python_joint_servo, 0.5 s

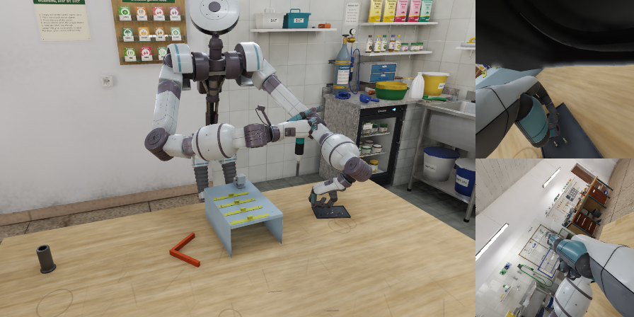R joints 65 20 -53 88 123 -37 23, 676 215 421, -54 84 3, 84 54 1, 0, tips 86 116 98, 32 52 87, 7 52 86. L joints 60 29 -39 54 82 -101 -104, 701 281 19, -10 0 -99, 46 89 -5, 0, tips 24 -50 133, 28 -65 136, 9 -54 88. Torso joints 530. Base. Camera 1755 -470 752, -88 30 -37, 33 94 -1
right.servo_j([1.130, 0.347, -0.929, 1.536, 2.145, -0.653, 0.398])
right.gripper.move(0.000)
right.move_thumb(0.086, 0.116, 0.098)
right.move_index(0.032, 0.052, 0.087)
right.move_middle(0.007, 0.052, 0.086)
left.servo_j([1.056, 0.500, -0.684, 0.941, 1.437, -1.766, -1.815])
left.gripper.move(0.000)
left.move_thumb(0.024, -0.050, 0.133)
left.move_index(0.028, -0.065, 0.136)
left.move_middle(0.009, -0.054, 0.088)
torso.move(0.530)
base.move(0.000, 0.000, 0.000)

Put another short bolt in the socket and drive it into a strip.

right.servo_j([1.135, 0.350, -0.934, 1.538, 2.139, -0.651, 0.402])
right.move_thumb(0.083, 0.118, 0.098)
right.move_index(0.032, 0.054, 0.080)
right.move_middle(0.007, 0.054, 0.079)
left.servo_j([1.065, 0.485, -0.704, 0.902, 1.418, -1.773, -1.869])
left.move_thumb(0.025, -0.051, 0.132)
left.move_index(0.028, -0.064, 0.135)
